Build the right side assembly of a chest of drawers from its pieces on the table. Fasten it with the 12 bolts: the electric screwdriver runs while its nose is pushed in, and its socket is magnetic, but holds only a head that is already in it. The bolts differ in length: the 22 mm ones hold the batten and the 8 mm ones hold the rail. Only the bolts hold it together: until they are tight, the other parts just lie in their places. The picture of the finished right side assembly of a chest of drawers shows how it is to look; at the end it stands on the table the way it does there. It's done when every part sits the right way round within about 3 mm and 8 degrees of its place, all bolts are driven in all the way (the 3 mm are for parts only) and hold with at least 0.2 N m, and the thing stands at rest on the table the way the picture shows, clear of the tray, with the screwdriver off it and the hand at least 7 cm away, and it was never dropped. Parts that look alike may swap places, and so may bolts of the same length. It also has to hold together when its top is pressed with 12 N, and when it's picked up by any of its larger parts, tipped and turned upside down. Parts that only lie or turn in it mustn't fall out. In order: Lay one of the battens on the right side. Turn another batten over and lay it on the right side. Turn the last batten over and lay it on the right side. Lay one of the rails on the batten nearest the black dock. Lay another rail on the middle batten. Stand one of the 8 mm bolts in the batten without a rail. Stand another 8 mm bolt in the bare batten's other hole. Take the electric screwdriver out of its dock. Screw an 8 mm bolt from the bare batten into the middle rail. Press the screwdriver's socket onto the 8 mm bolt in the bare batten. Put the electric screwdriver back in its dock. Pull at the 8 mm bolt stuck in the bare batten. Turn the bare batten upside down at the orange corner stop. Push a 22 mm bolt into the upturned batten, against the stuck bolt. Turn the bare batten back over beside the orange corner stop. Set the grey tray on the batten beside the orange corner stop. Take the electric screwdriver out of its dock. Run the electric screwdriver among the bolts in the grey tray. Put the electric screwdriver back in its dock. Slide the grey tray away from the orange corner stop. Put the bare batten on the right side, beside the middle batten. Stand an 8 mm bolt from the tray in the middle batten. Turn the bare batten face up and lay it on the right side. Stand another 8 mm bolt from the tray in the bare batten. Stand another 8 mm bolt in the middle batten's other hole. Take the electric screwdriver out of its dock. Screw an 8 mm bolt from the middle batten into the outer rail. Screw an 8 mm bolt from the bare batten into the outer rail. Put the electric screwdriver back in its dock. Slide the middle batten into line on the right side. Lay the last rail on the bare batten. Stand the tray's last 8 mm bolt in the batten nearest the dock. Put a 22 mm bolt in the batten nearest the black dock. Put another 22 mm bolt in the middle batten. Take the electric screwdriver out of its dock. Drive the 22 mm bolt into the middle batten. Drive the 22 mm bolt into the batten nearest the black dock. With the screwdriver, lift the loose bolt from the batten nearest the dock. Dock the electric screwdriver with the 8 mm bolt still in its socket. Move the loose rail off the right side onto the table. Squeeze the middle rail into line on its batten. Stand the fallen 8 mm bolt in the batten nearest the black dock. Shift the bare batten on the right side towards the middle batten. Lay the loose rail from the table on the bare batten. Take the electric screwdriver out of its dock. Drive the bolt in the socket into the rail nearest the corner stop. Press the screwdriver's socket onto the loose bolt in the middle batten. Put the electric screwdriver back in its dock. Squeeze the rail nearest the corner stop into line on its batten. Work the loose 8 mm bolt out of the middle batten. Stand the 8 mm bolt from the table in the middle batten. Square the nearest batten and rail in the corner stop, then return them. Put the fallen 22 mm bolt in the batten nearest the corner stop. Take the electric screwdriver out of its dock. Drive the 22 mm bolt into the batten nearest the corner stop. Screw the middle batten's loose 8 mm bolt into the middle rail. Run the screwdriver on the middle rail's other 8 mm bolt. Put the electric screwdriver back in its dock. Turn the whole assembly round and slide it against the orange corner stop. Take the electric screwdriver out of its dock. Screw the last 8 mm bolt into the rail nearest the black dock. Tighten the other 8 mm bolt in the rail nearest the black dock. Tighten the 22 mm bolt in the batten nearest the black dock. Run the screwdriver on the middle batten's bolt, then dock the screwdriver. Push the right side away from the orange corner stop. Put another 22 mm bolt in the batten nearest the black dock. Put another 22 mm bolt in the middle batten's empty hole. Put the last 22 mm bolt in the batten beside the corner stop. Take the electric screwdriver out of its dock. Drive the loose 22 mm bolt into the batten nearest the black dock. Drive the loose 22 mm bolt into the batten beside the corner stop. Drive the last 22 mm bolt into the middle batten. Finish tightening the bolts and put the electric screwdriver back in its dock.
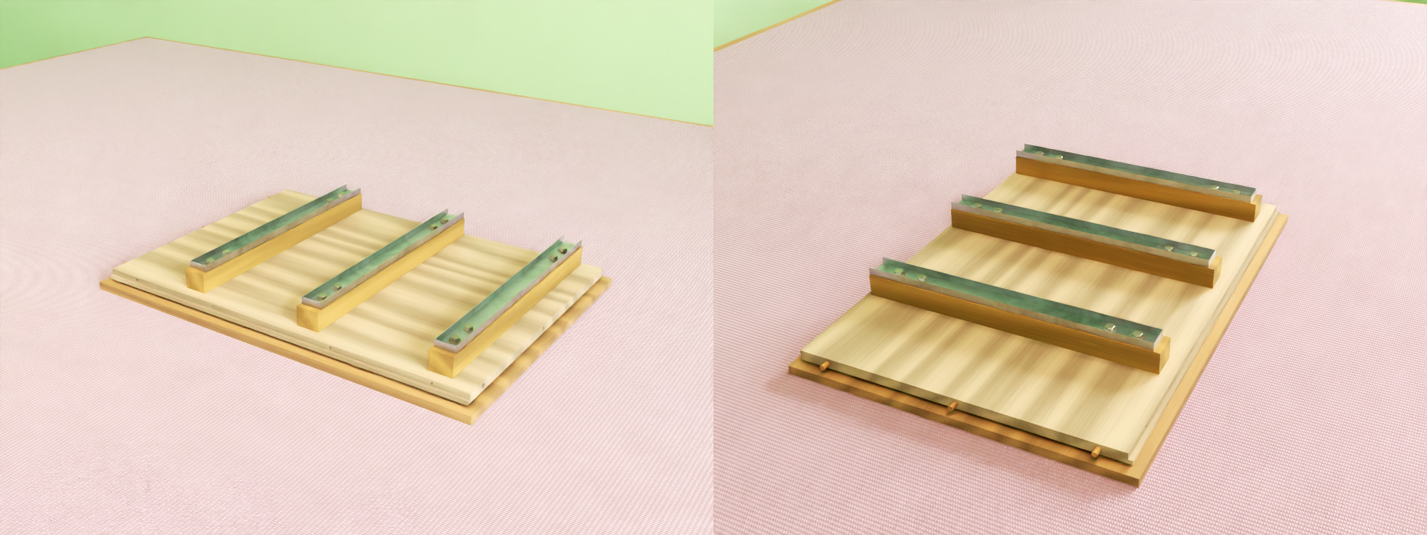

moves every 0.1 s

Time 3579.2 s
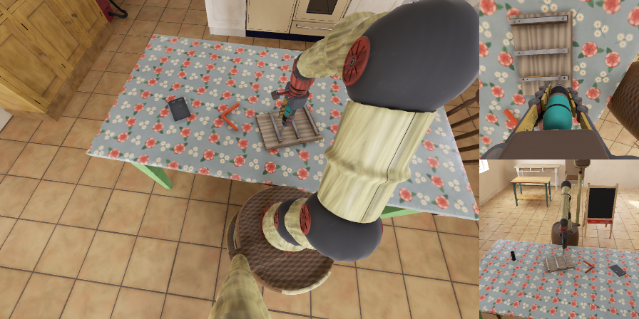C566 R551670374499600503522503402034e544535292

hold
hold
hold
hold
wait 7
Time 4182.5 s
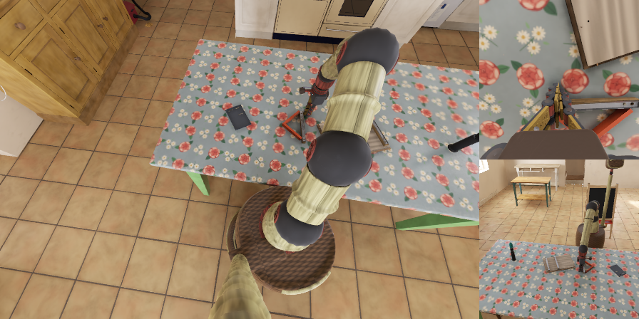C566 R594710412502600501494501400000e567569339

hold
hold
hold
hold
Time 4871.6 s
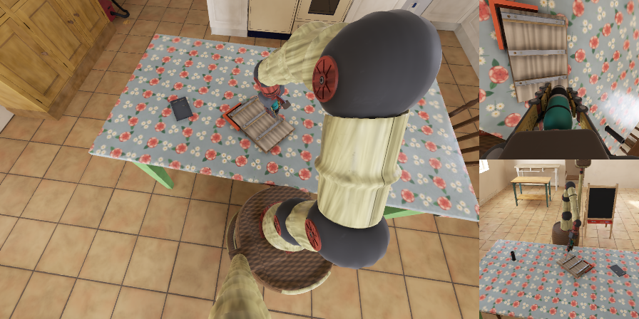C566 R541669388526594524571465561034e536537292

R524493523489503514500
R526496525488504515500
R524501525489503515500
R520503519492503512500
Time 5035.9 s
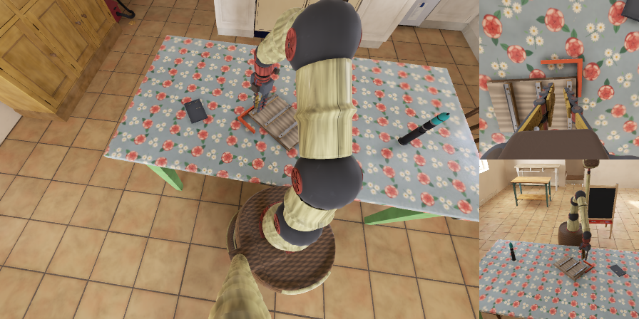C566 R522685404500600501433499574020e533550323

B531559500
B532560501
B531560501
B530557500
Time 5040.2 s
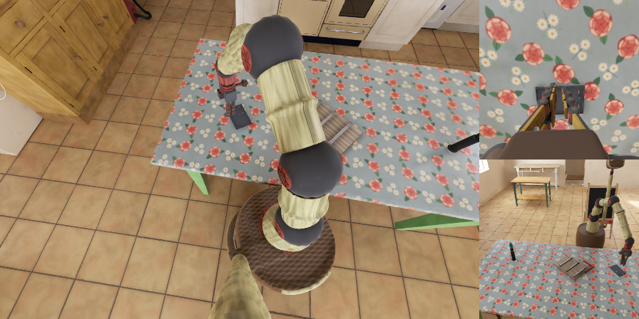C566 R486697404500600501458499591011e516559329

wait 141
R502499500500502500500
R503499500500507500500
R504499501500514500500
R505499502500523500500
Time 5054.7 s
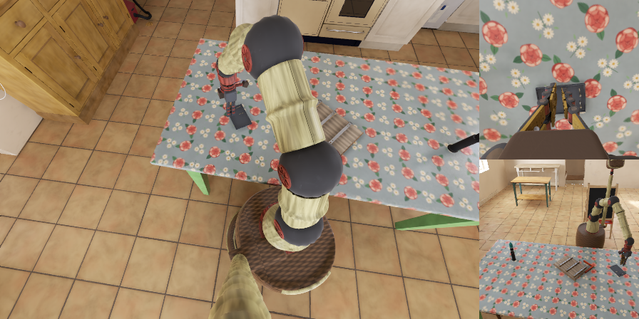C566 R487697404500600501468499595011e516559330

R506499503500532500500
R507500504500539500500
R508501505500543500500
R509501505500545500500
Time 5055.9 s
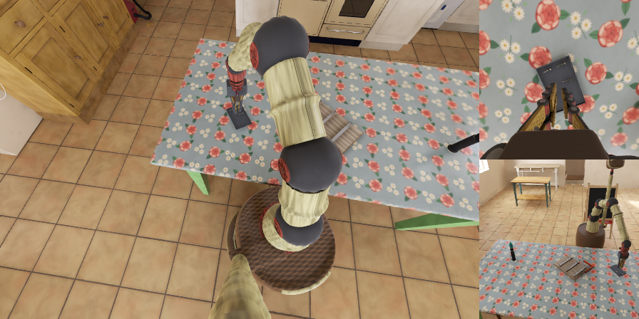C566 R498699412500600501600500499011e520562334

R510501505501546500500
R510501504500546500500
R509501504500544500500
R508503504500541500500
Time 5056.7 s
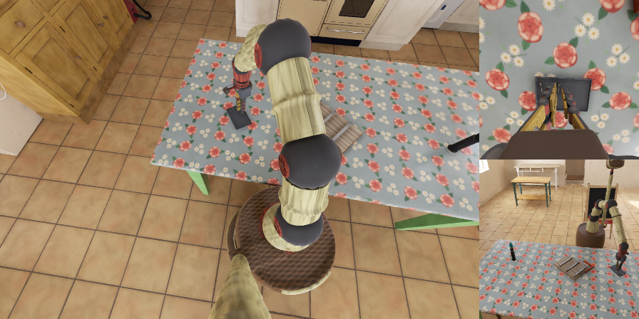C566 R503703415500600501546500411011e523565338

R501504499500503500500
R501501499
hold
hold
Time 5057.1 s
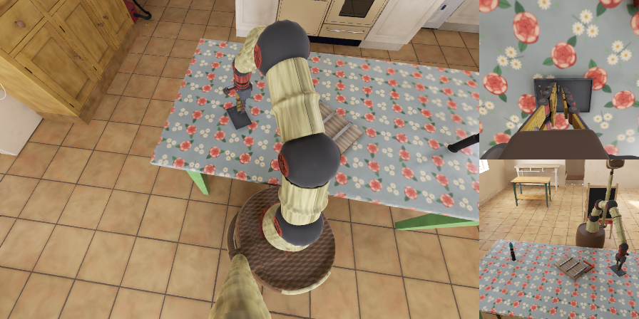C566 R504705415500600501544500410011e523565338

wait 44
R501500499
R500501499
R500504499
R501506500
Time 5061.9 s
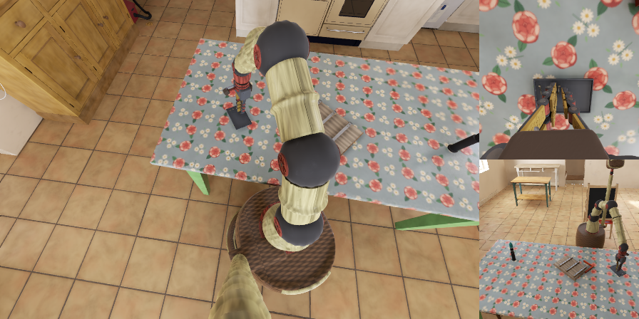C566 R503706415500600501544500410011e522566339

R501507500
R501506500
R501505499
R500503499
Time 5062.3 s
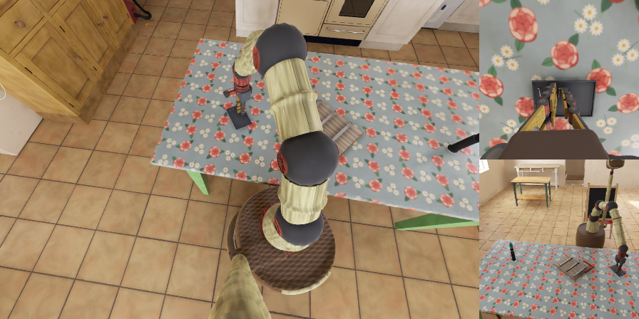C566 R504709415500600500544500410011e522568340

R500502499
hold
R501500499
hold
hold
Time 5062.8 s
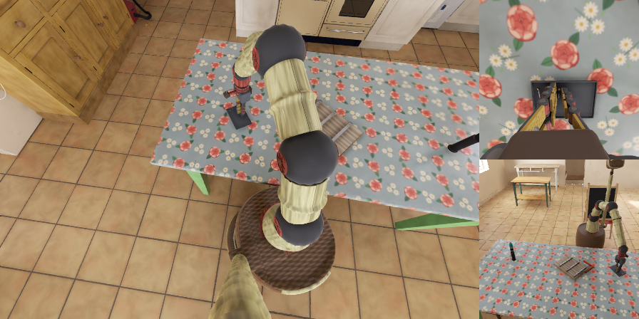C566 R503711415500600501544500410011e522569341

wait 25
R501498499500500500489
hold
hold
hold
hold
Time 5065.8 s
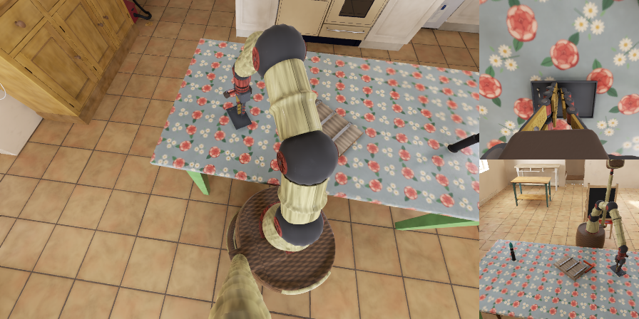C566 R504710415500600500544500410006e522569341

hold
hold
hold
hold
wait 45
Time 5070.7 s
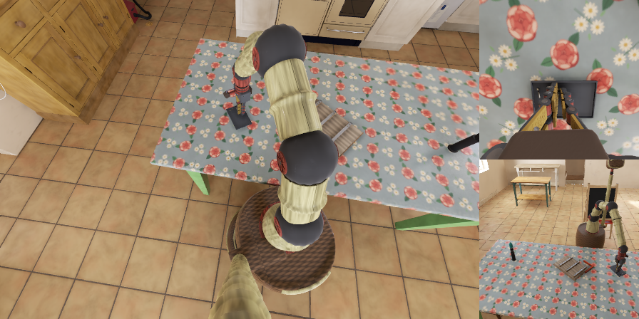C566 R503710415500600500544500410005e522569341

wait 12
R501495499
R501491499
R501484499
R501479498
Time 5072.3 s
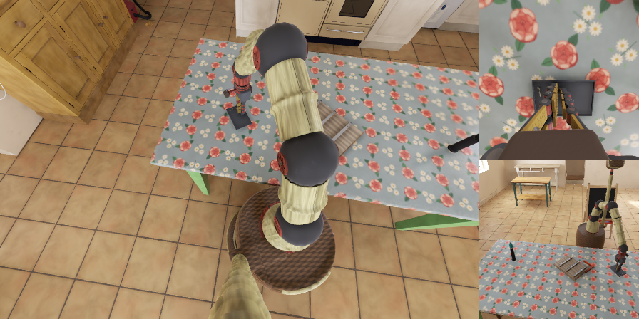C567 R504708415500600501544500410005e522567339

R502474498
R504472498500498500500
R510474495500492500500
R518480490500486500500
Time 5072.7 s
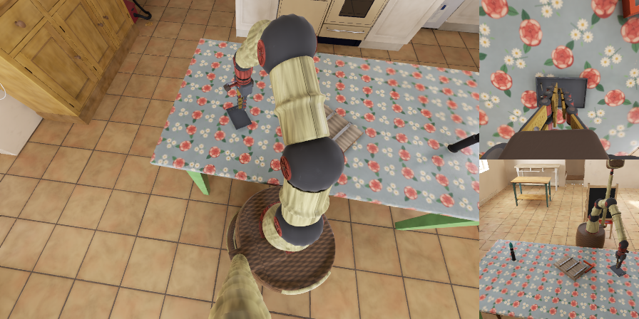C566 R506697414500600501548501412005e524560334

R528487484499480500500
R535492481499474500500
R541496477500469500500
R545498475500467500500
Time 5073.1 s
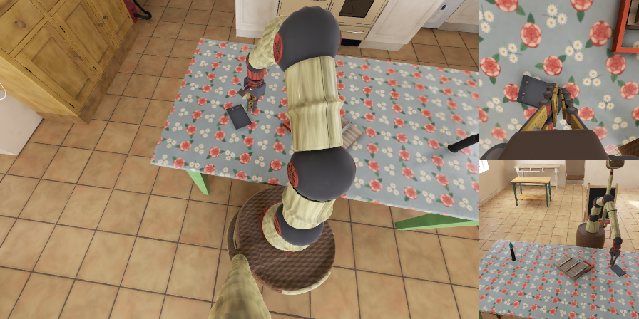C566 R517693408500600501572501431006e532554328

R547499475499466500500
R547500478499466499500
R546501478500465499500
R545501478500465499500
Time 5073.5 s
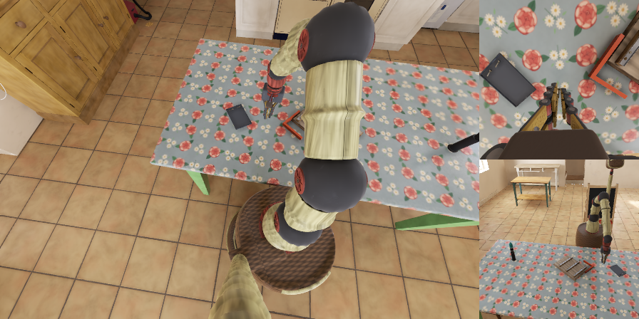C566 R539694397500600501598501481006e540550322

R545500476500466499500
R546500475500466499500
R546500475500465499500
R546500476500466499500
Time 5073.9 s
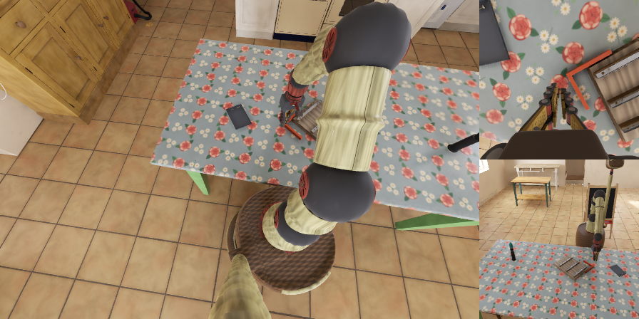C566 R558695388499600502595500531006e549548317

R543501477500468498500
R538502480500471498500
R529506484499478499500
R521511488499484499500
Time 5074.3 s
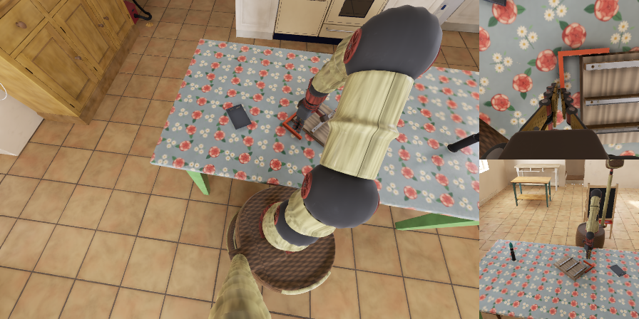C566 R573696380500600502576499565006e556547314

R511514493500491499500
R504513497500496499500
R500509499
R499506499
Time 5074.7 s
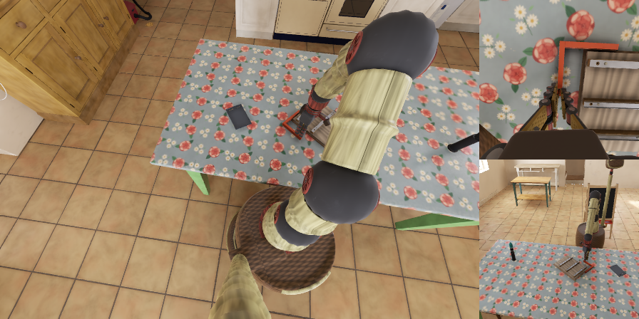C566 R577703378501600500568499573006e558550316

R499503499
hold
hold
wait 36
R499500499
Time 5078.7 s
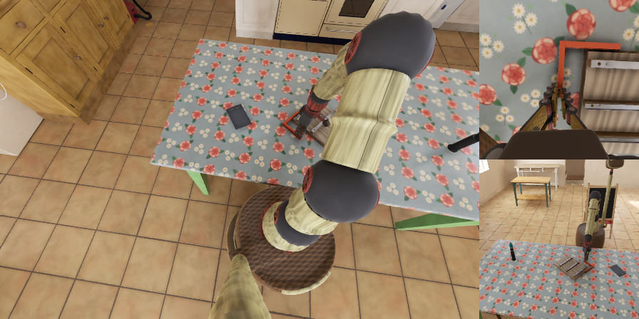C566 R577704378501600501568499573006e558551317

R499501499
R499502500
R500502500
R500502499
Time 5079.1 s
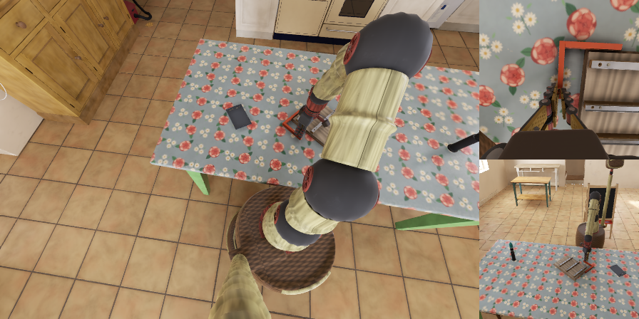C566 R577705378501600501568499573006e558552318

R500502499
R499501499
hold
hold
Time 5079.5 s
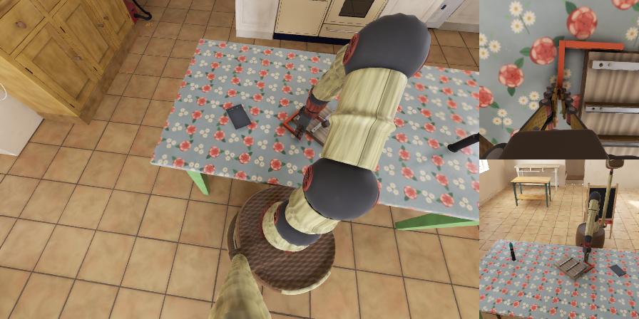C566 R577706378501600501568499573006e559552319

R499499498501500500514
R499499499501500500506
R499499499500500500500
hold
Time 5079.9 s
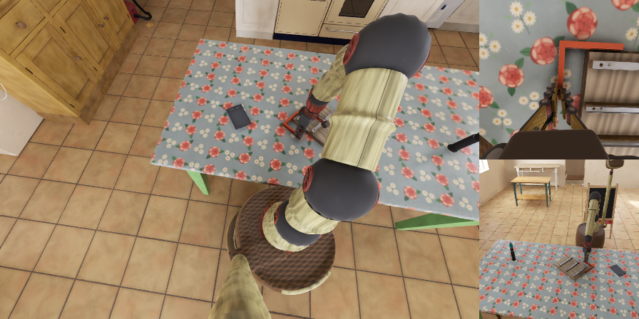C566 R577706378501600501568499573006e558552319

hold
hold
R500497498
R500496498
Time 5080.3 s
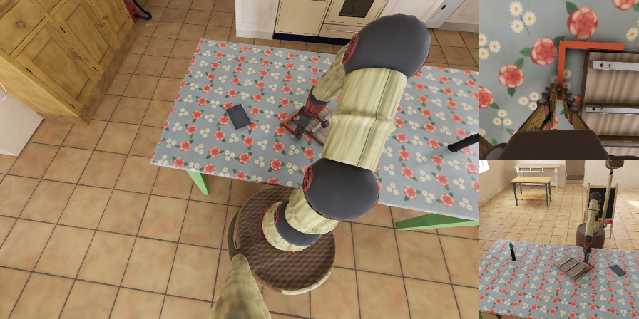C566 R577706378501600501568499573012e559552319

R499495499499500499500
R498494500497501496500
R498494500493501493500
R498494500489501489500
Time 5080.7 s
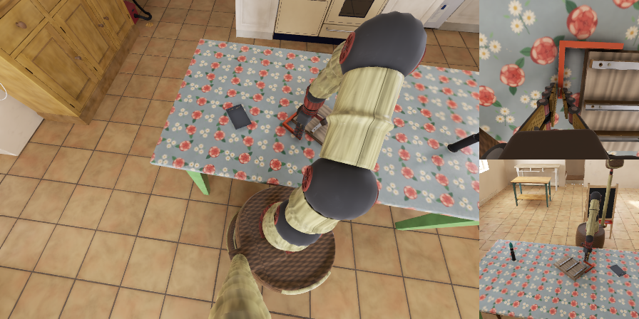C566 R576705378506600496569499572012e556552320

R497495501485502485500
R497495502482503482500
R497496503480503480500
R497498503479503479500
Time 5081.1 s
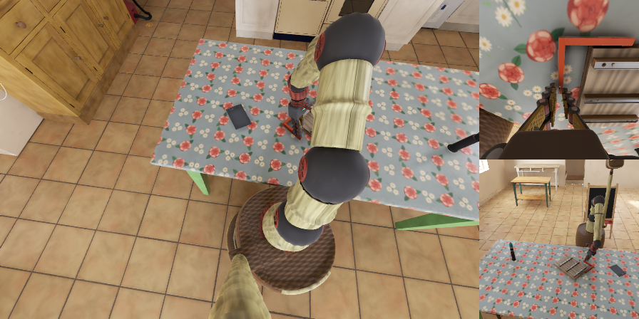C566 R576703379525594475571500570012e549559332

R496499502479503479500
R497500501479502479500
R498501501478501479500
R498503500478501480500
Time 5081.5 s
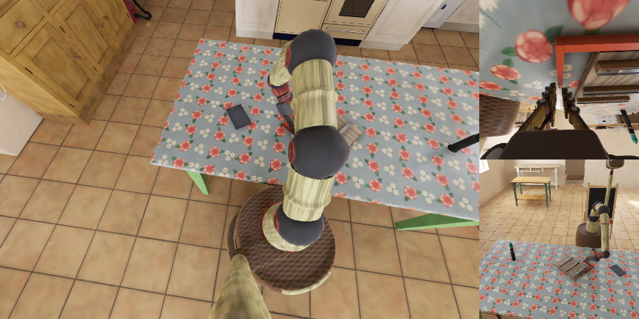C566 R575704380551566445574499568012e540578350

R497505501479501481500
R498504500482500483500
R499503498485499486500
R500501498490500491500
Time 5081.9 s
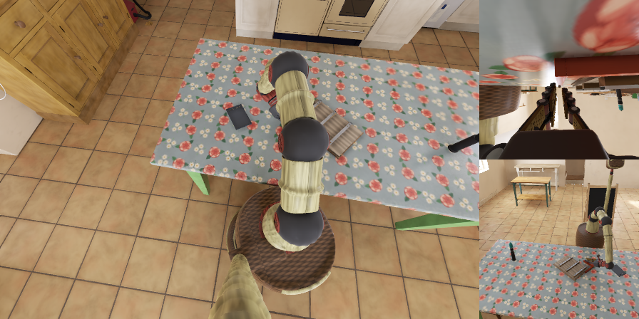C567 R574706380562539432574499567012e535599361

R500500498494500495500
R500499499497500497500
hold
R499499499
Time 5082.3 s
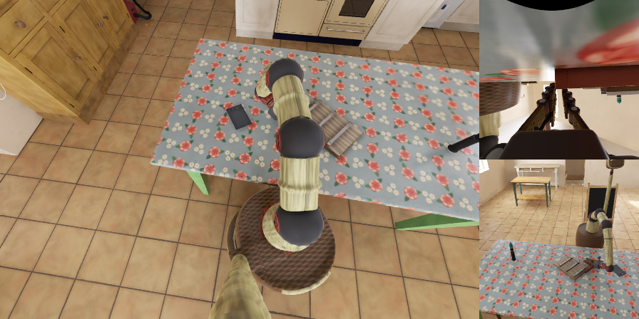C567 R574707380565528429574499567012e534605363

hold
hold
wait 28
R500499499
R500500500
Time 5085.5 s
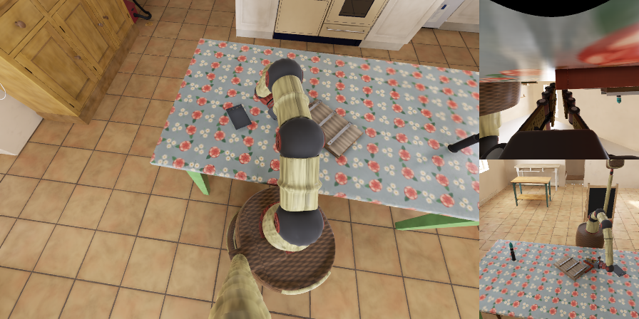C567 R574707380565528429574499567012e534605363

R500502500
R500502499
hold
R500499499
hold
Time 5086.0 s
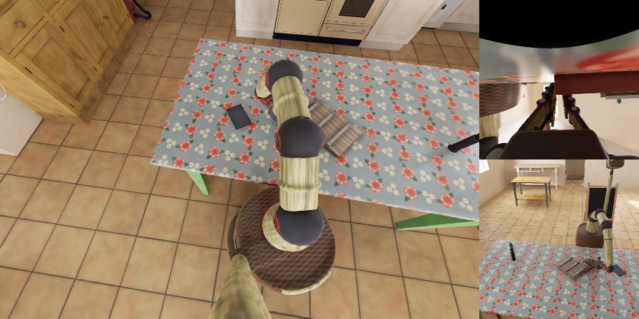C567 R574708381565528429574499567012e534606364

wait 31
R500498499500500500488
hold
hold
hold
hold
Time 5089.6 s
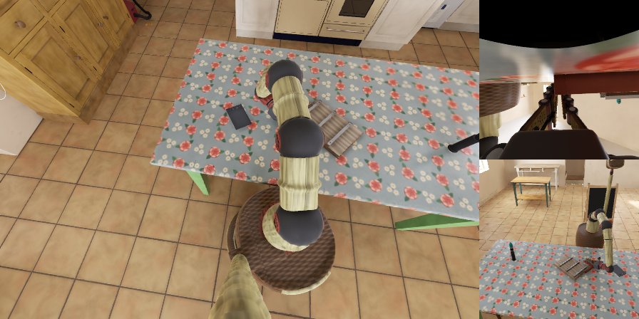C567 R574708381565528429574499567006e534606364

hold
hold
hold
hold
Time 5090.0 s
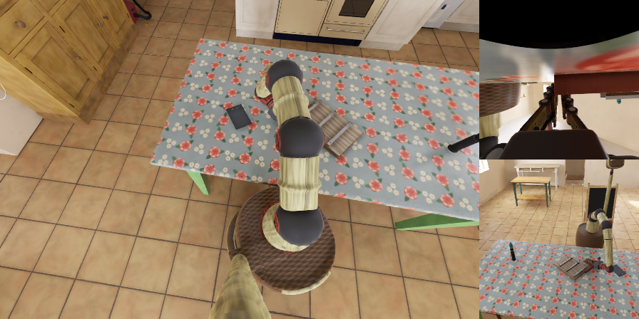C567 R574708381565528429574499567006e534606364

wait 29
R500496498
R500492498
R500487499
R500483499
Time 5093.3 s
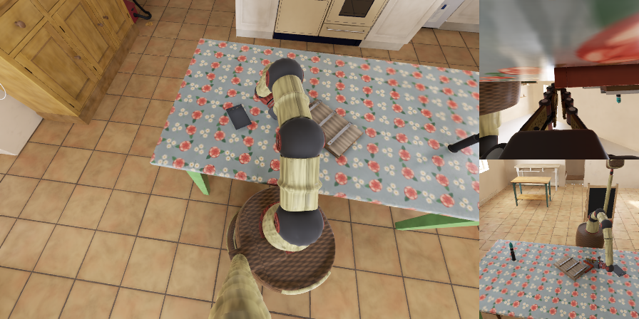C567 R575706380565528429574499567006e534604363

R500478499
R501475498501500501500
R504475497504500504500
R509478495508500507500
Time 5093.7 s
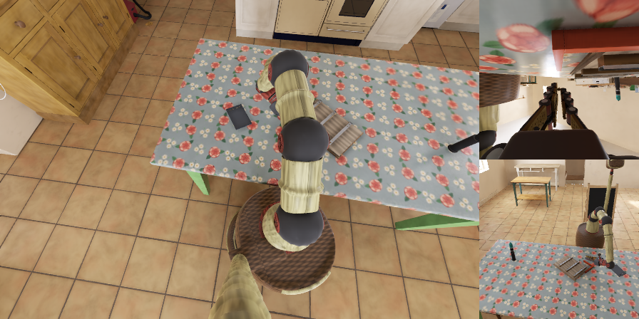C567 R575696380564532430574499568006e535594359

R516482493512501511500
R522486491516501515500
R526489490521501519500
R529492489524501521500
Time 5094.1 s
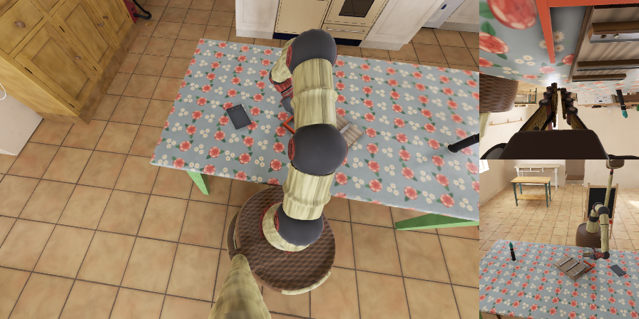C567 R584691377555559440574499567006e544573346

R531494487524501522500
R533496487524500522500
R533497487524500522500
R533498487524501523500
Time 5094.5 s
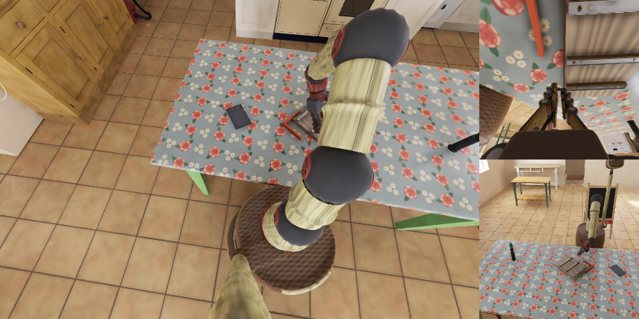C566 R598690373529590466575501567006e558553325

R533498486524501523500
R532499486523500521500
R529502487521500518500
R525505490518500516500
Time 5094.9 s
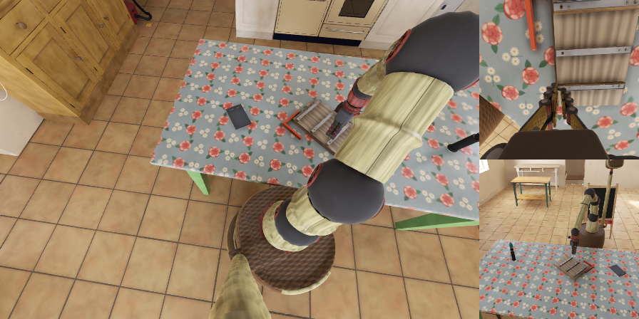C566 R610690368502600495575502567006e571546308

R518509492514500512500
R512511493509500507500
R504512495505500503500
R500510498
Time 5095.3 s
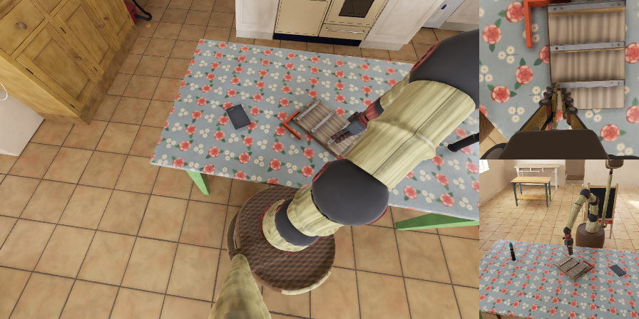C566 R617695365486598513575502567006e579549305

R498508498
R499504499
R500501499
hold
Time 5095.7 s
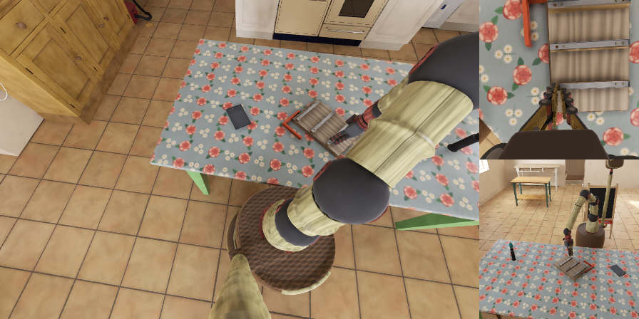C566 R617698365486598513575502567006e581550306

R500499499
hold
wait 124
R498498499
hold
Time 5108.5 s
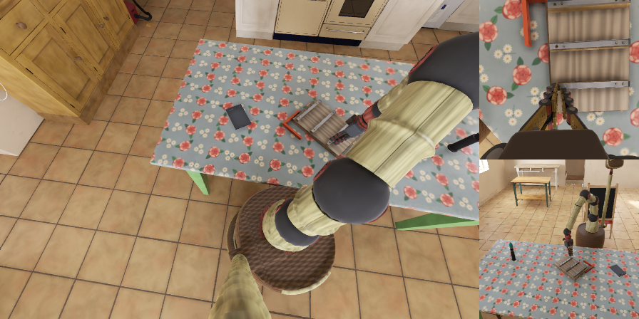C566 R617698365486598513575502567006e580550306

R498498500
R498498500500499501500
R498498500
R499498500500500500500
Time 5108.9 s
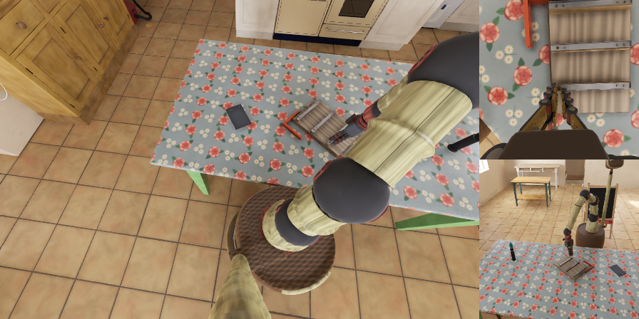C566 R617698365485598513574502567006e581551306

hold
hold
hold
hold
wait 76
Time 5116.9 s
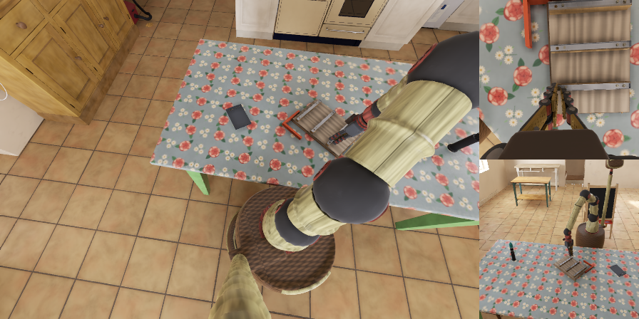C566 R616698366486598513574502567006e580551306

R499500499
R499501499
R500502499
R500502499
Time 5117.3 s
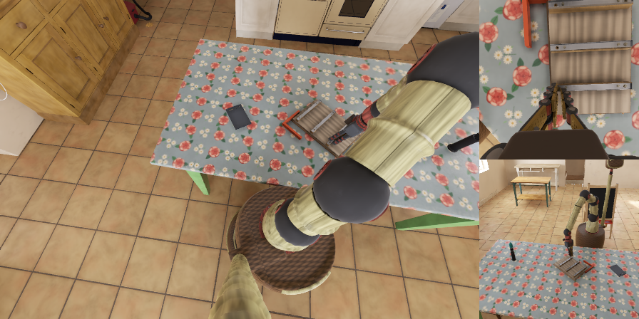C566 R617699366486598513574502567006e581551307

R499502499
R499501499
R499501499
R499502499
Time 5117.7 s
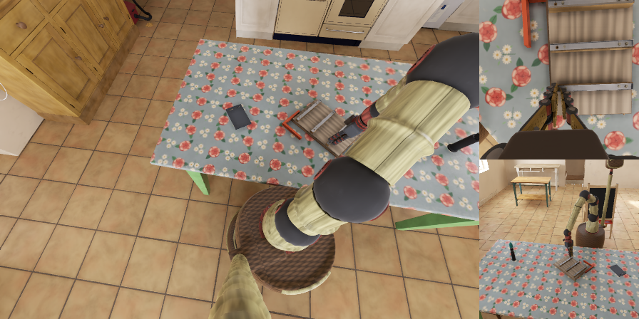C566 R617700366486598513574502567006e581552307

R500498499
hold
hold
hold
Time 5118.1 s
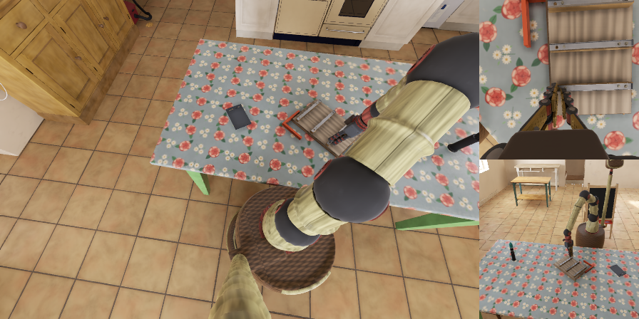C566 R617700366486598513574502567006e581552307

hold
hold
hold
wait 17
R499499499
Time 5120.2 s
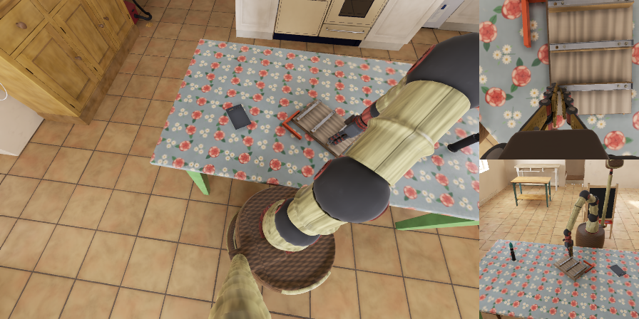C566 R617700366486598513574502567006e581552307

R499499498
R498499498
R498500498
R499501498
